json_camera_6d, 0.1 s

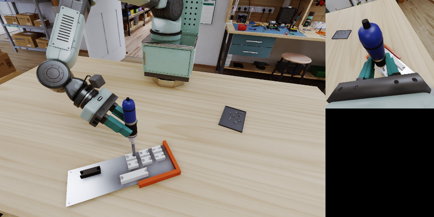R -95 52 484, 78 59 22, -23 59 -77, 32. Camera 1247, 3 -79 -61
{"arm": {"position": [-0.095, 0.052, 0.484], "rotation": [0.583, -0.548, -0.600, -0.234, 0.594, -0.770], "gripper": 0.032}}

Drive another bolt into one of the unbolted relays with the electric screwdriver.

{"arm": {"position": [-0.095, 0.053, 0.485], "rotation": [0.581, -0.550, -0.600, -0.234, 0.593, -0.770], "gripper": 0.000}}
